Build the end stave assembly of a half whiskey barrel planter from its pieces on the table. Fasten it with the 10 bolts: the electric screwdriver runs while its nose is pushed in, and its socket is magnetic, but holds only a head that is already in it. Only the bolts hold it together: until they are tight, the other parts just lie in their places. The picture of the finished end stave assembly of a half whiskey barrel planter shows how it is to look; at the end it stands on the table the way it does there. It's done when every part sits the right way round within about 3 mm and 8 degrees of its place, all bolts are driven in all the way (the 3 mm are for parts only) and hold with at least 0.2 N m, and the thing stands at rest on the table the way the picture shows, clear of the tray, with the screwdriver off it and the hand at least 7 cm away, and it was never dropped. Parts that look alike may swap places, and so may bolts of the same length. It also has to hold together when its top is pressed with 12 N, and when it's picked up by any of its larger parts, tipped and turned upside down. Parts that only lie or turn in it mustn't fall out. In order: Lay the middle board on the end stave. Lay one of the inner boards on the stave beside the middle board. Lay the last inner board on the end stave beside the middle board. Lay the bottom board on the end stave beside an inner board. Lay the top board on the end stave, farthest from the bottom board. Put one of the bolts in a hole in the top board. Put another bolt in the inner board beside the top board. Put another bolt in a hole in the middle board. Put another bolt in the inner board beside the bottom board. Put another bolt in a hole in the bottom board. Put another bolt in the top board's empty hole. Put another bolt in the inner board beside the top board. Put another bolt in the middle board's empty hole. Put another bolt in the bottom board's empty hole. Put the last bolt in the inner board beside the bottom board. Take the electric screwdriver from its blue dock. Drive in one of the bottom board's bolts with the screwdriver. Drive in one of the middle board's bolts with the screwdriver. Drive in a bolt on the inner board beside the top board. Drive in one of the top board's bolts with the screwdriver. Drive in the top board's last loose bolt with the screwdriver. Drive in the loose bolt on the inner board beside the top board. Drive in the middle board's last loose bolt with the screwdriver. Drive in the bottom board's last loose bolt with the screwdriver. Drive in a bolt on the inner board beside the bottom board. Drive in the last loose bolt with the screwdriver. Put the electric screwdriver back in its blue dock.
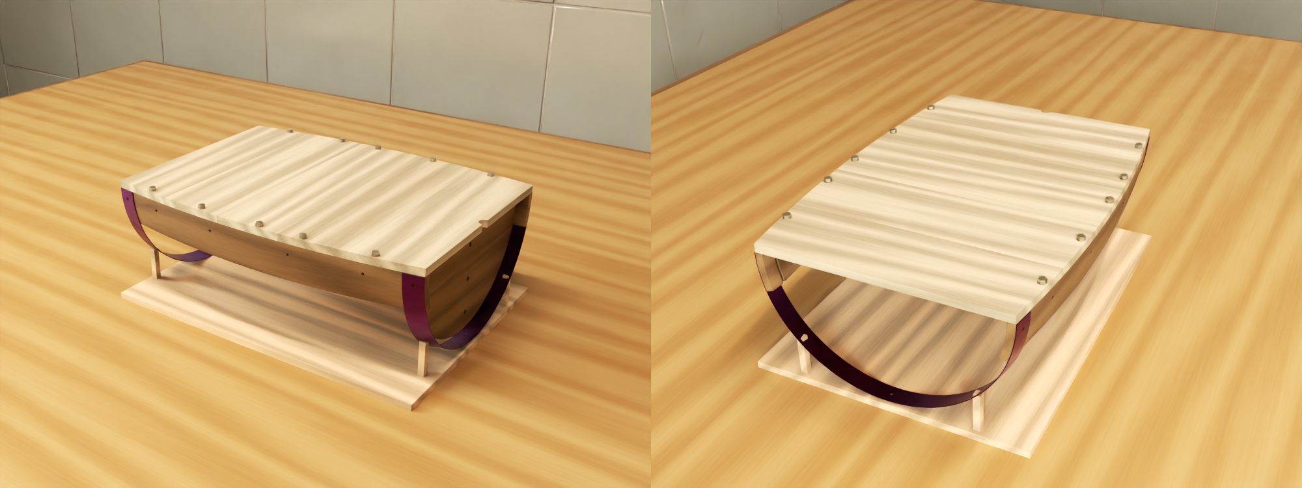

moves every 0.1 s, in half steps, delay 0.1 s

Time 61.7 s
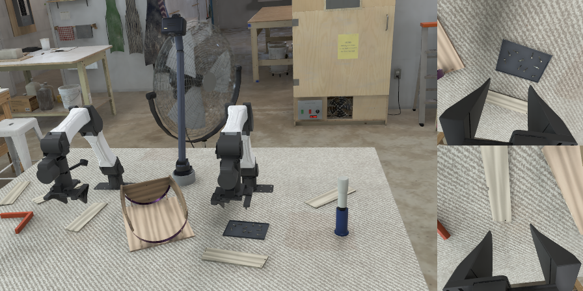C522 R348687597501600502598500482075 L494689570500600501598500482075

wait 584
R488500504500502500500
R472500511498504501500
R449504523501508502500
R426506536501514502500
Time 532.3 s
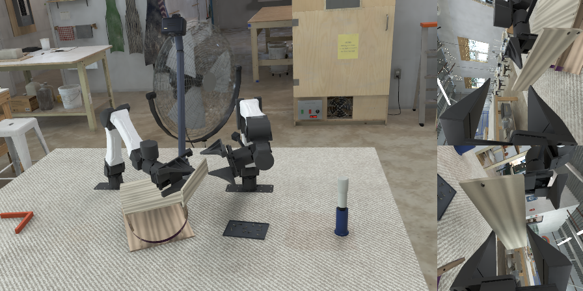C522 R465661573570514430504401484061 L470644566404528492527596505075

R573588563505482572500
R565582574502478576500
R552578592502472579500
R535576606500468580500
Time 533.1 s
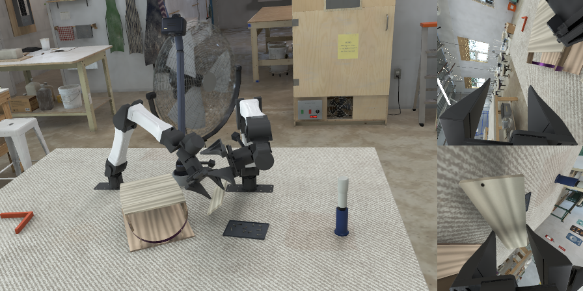C522 R478692604545575452585447497061 L470644566404528492527596505075

R450550600495458566500
R447542588496460559500
R452534571496466548500
R460528551498474538500
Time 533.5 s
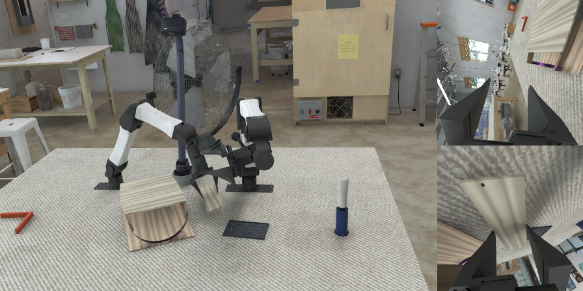C522 R469701622523588459597484521061 L470644566404528492527596505075

R473528530498484522500
R484532518498490513500
R489536508
R495532503
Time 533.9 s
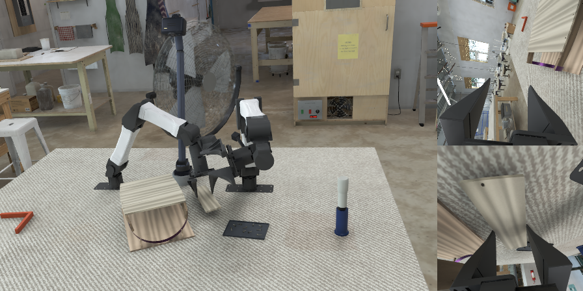C522 R464706627515590460595497530061 L470644566404528492527596505075

hold
hold
hold
hold
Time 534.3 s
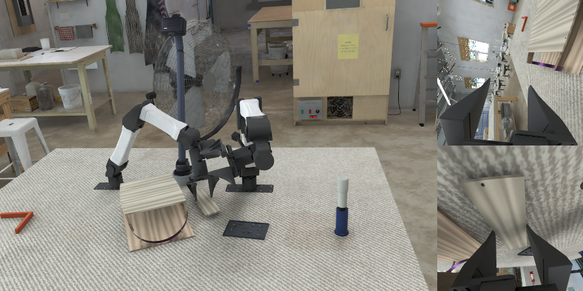C522 R464708627515591460595498530061 L470644566404528492527596505075

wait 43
R502506499
R504510500500502500500
R504514500
R504514500
R504512500
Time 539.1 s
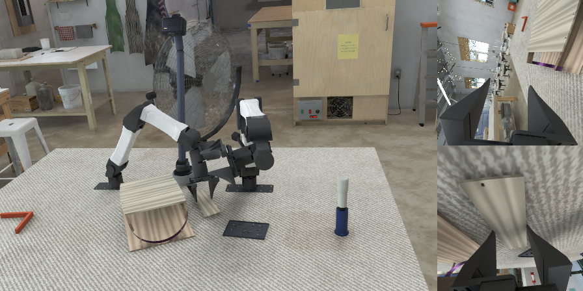C522 R464710628514591461596498530061 L470644566404528492527596505075

R501512502498500501500
R498512501501500502500
R497506499
R498504501501500502514
R499504503501500502508
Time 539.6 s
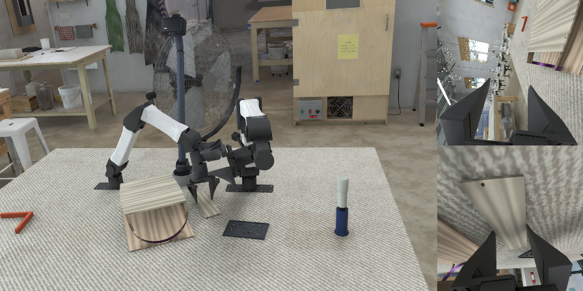C522 R464711627514591460596498529061 L470644566404528492527596505075

hold
hold
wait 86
R500502500
R500488500
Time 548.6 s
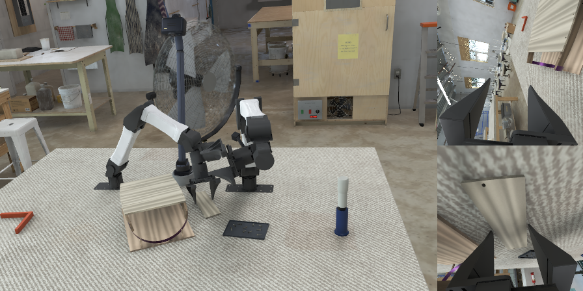C522 R464711627514591460596498529069 L471644566404528492527596505075

R501470497
R501446481499504494500
R504424461497508486500
R504404441493512479500
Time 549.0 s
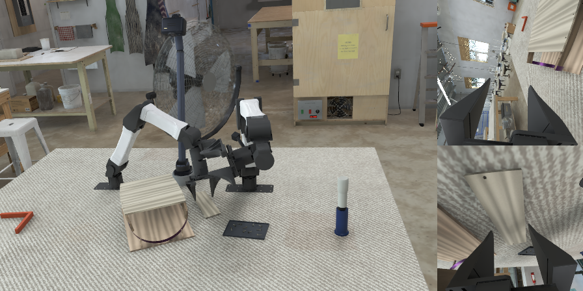C522 R464704625515590460596496528069 L471644566404528492527596505075

R505388425492514473500
R502380419489516472500
R493378420489516472500
R486376423487514473500
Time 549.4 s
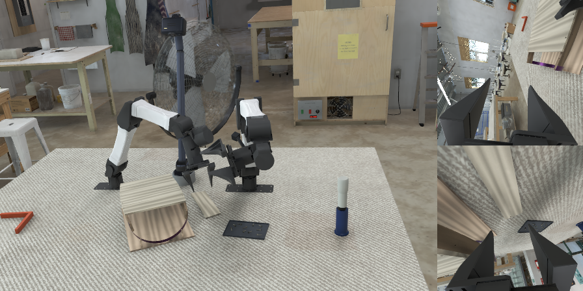C522 R464686611525585453597482519069 L471644566404528492527596505075

R476374426487514473500
R469372430486514474500
R465372435486514474500
R459374440484514475500
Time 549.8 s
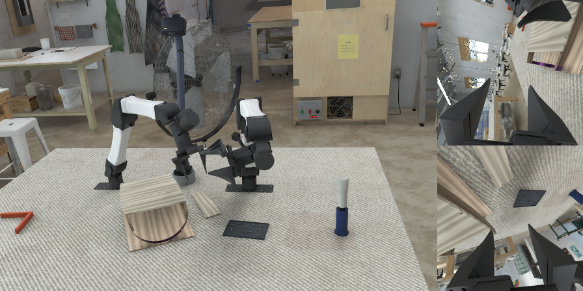C522 R460666599533577445594469513069 L471644566404528492527596505075

R453378443484514475500 L500500500500502500500
R445384448483514477500 L491504509504504495500
R432392450484516479500 L479510520510504490500
R413422449490518485500 L458522541518508479500
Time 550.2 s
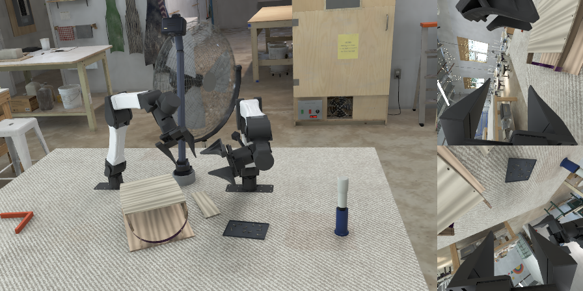C522 R451647590537566435590457508069 L469645568405530494530595506075

R394458446497520490500 L441532564526512468500
R379488449502522495500 L429540584529514457500
R371508459504524495500 L429548595531514449500
R367516469505526497500 L433552607530512443500
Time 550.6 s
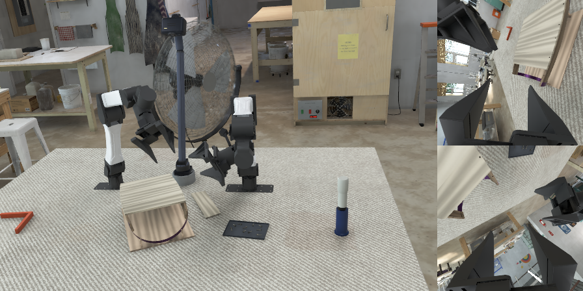C522 R432643581531564430588453496069 L458651580414550509551584519075

R367518477505526497500 L442556616527510437497
R366518484505526497500 L453560619521506434500
R365520491505526497500 L464562618515502431500
R365522498506528494500 L478564619506498426500
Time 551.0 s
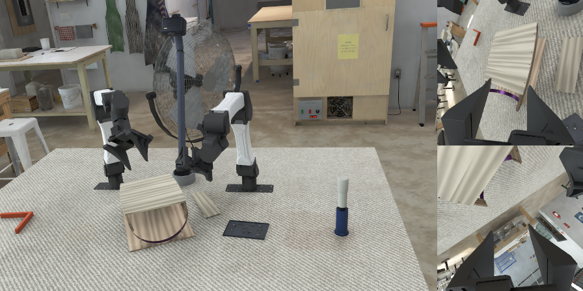C522 R409646577521566428586452481069 L449661600439577522579555526072

R364524505506528494500 L494566619495496423497
R364526517506528494500 L512572614481492424507
R366528525506528494500 L526578602467490427500
R370530534505528493500 L536590583454488436500
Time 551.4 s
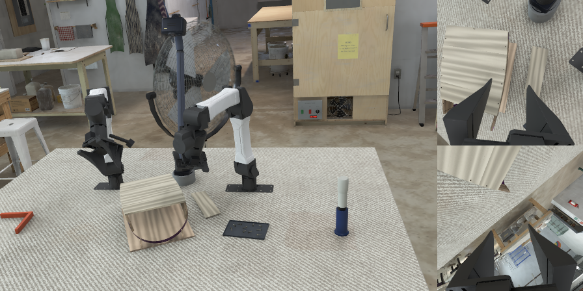C522 R385651579510569428579451464069 L449673620479597514595517527069

R381532537503528494500 L541600562447488449500
R397532537503526494500 L543604545443488462500
R414530535502522495500 L541600530444490476500
R437524530502516495500 L535584518449492486500
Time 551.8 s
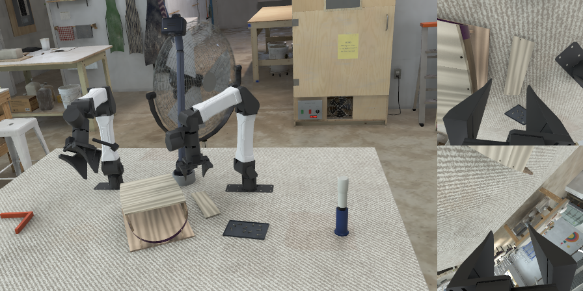C522 R367656585502570429571449451069 L456691630505598482595501531069

R456518524501510497500 L528570510462496493500
R476510515 L519562506475498495500
R488506507500502500500 L513558502
R496502502 L507548501495500498500
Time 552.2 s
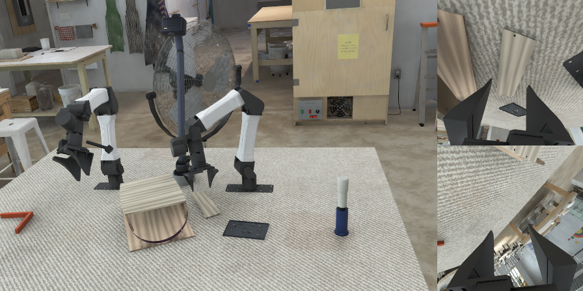C522 R361659588499571429568449448069 L460702631509593465594503533069

L504538500
L502526499
L502516499499500498500
hold
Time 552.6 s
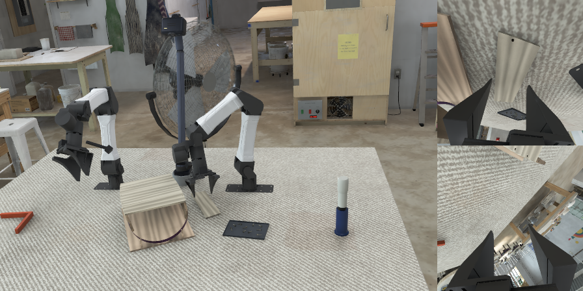C522 R361659588499571429568449447069 L460707631509593465595503532069

hold
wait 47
L502506499
L503514494499498498500
L504520491
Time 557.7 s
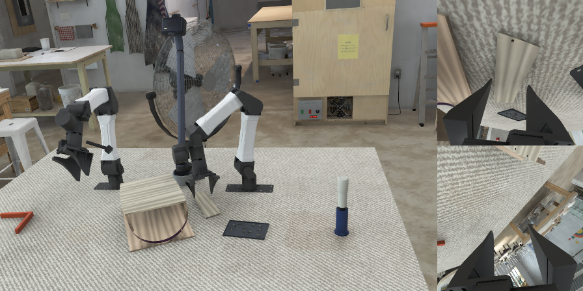C522 R361659588499571430568449447069 L460708631509593465594503533069

L503522489
L503520489
L504516491
L505512493
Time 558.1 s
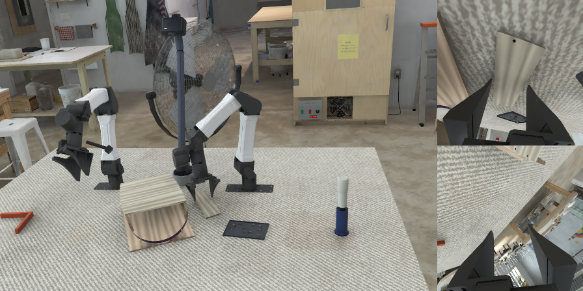C522 R361659588499571430568449447069 L460711629509593465594503533069

L504508495
hold
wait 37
L500502500
L498500501500500500495
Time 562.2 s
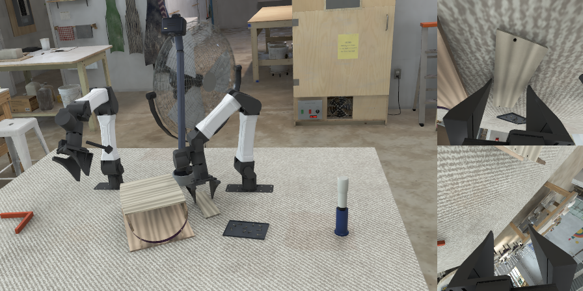C522 R361659588499571430568449447069 L461712629509593465594503533069

hold
L499500498500500500495
hold
L500500500500500500495
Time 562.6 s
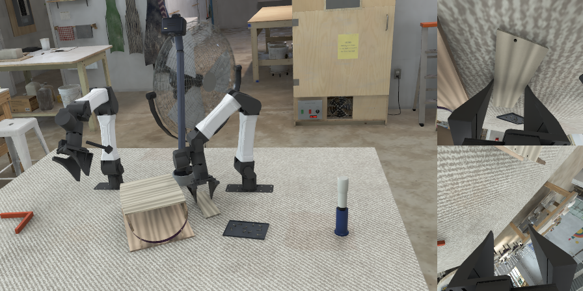C522 R361659588499571430568449447069 L461712629509593465594503533061

hold
L498500501500502500495
hold
L499500498500500500500
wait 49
L497486499
L497468499
L496440497501504502500
L496416497504512503500
L501390497507520501500
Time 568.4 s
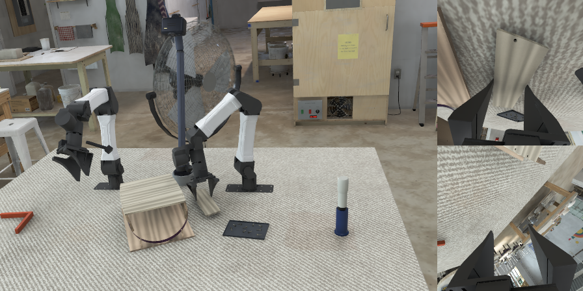C522 R361659588499571430568449447069 L461706629509593465595502532061

L509376500510526497500
L511372499513532495500
L508378498515538494500
L483394477516550496500
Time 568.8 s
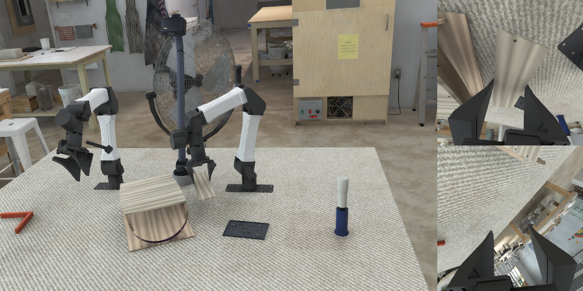C522 R361659588499571430568449447069 L461686628506595470599499517061

L448418451517564498500
L419444418514574501500
L406462398512578505500
L414476383507578508500
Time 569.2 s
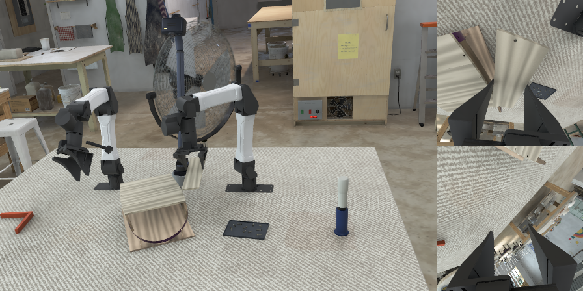C522 R361659588499571430568449447069 L452672620497598479598498479061

L424486373503576510500
L440496369499574510500
L449504368495572512500
L456512369492570511500
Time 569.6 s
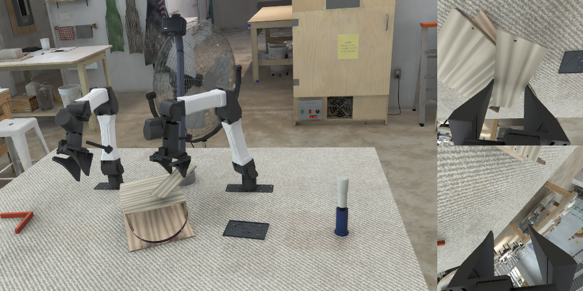C522 R361659588499571430568449447069 L439670599483597485578504438061

L462520366489568513500
L467524372486562512500
L477526385485554510500
L483522409489542508500
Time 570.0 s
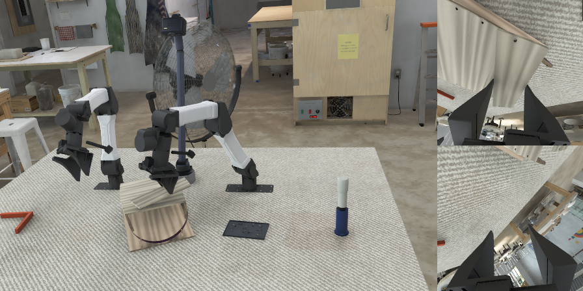C522 R361659588499571430568449447069 L433674577471595487548503412061

L488520436490530507500
L491518466493520504500
L493518490496512502500
L494526501
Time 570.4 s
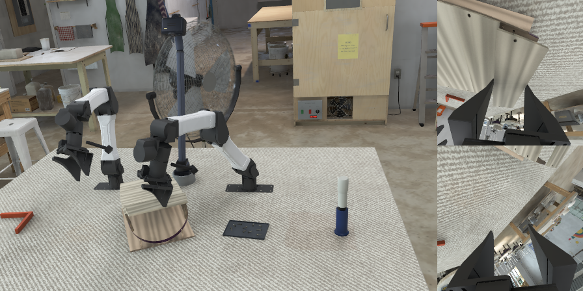C522 R361659588499571430568449447069 L431676567466593487532499405061

L498530508502500499500
L498516508
hold
hold
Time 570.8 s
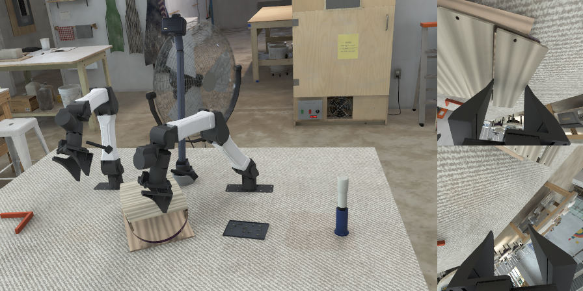C522 R361659588499571430568449447069 L431682568467594489531500405061

hold
L496488502
hold
hold
hold
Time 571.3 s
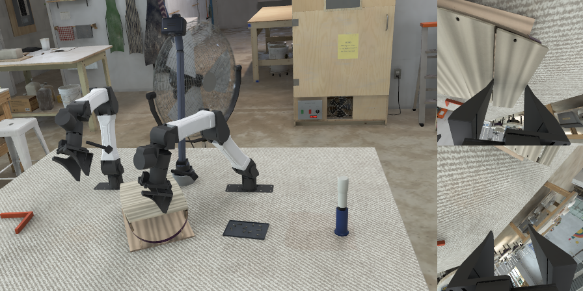C522 R361659588499571430568449447069 L431682568467594489531500405061

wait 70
L495496503498500505500
L493500504
L492502507
L495502503
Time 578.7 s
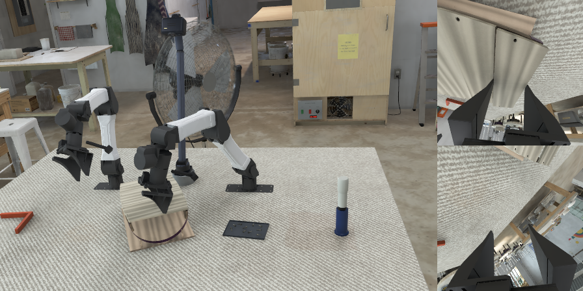C522 R361659588499571430568449447069 L430683569466593489531500405061

L495502503
L497502504501502502500
L497500506
L496498509
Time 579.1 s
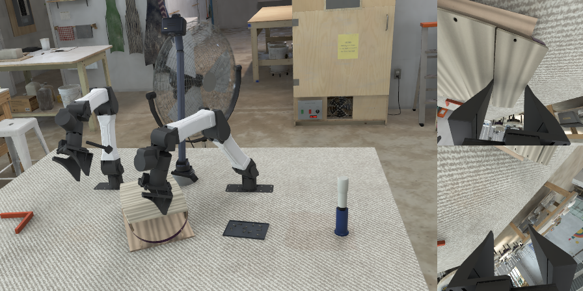C522 R361659588499571430568449447069 L430684569466593489531500405061

L497500511503500501500
L498500513
hold
L497500511503502501500
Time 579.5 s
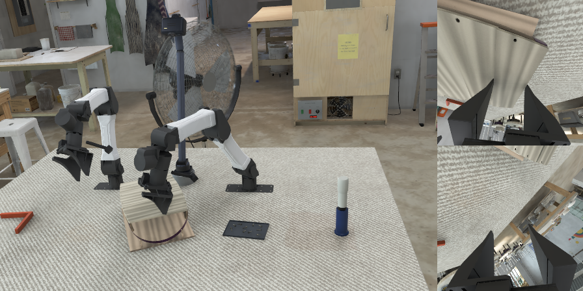C522 R361659588499571430568449447069 L430684570466593489531500405061

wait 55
L497500511504502500514
L499500510504502500507
L500500509
hold
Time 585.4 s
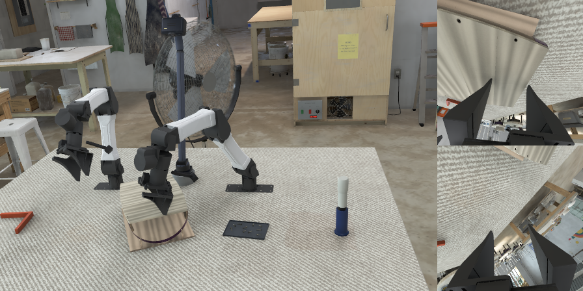C522 R361659588499571430568449447069 L430684570466593490531501405068

hold
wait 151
L502492504
L504480503504500498495
L517466498501494497500
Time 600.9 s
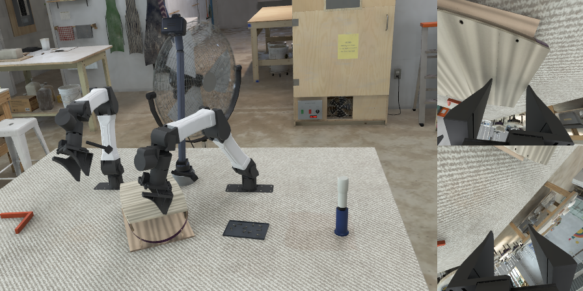C522 R361659588499571430568449447069 L431683570466594490531502405067

L539458488498486496495
L573468479501472493500
L606480477504458486495
L626492477507450483500
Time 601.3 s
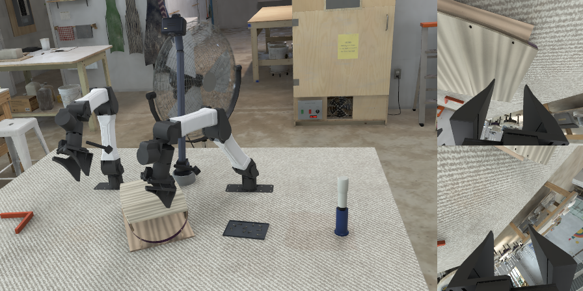C522 R361659588499571430568449447069 L438678568470595487541501409053

L634504482508448482495
L630526489514448479500
L626552498520450473495
L625566508527452470500
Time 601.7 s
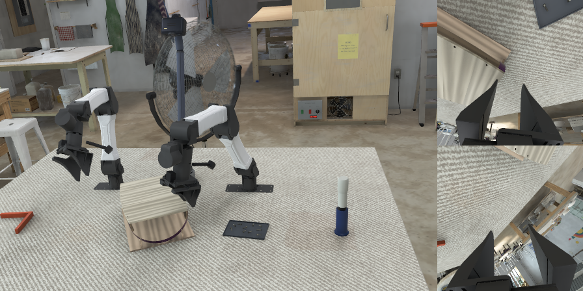C522 R361659588499571430568449447069 L460680564486598487566499425043

L625566517529452470495
L624564524529452470500
L626564534531452469495
L621560543531452469500
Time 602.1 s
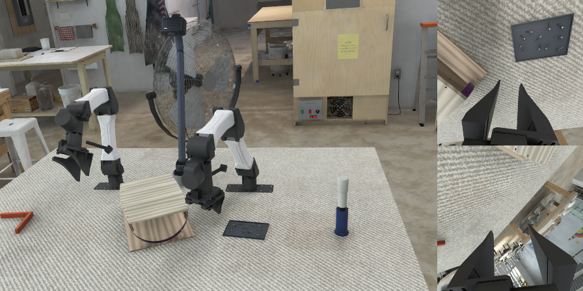C522 R361659588499571430568449447069 L482691567505600501584496447033

L617556553534452470495
L606548557530456472500
L590538553528462476495
L569532543522472481500
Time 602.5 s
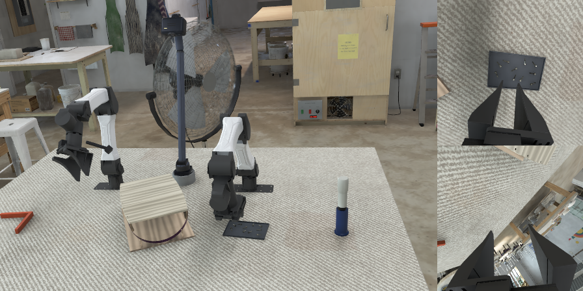C522 R361659588499571430568449447069 L501700574519596522595488469023

L547528529516480487495
L530528518510488493500
L517530511504492495496
L508532507
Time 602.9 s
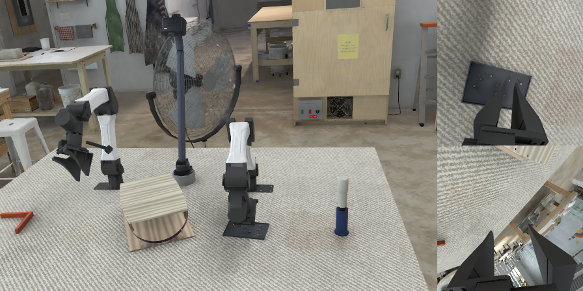C522 R361659588499571430568449447069 L509705579522592531596484479014

L505532504
L504526503
hold
hold
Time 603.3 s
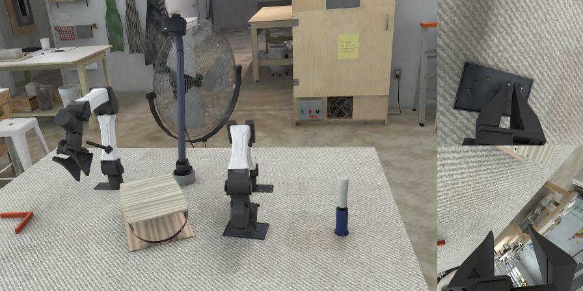C522 R361659588499571430568449447069 L509709579522592532597483480014

hold
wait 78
L503506501502500499500
L505510502502502499500
L507514501502504499500
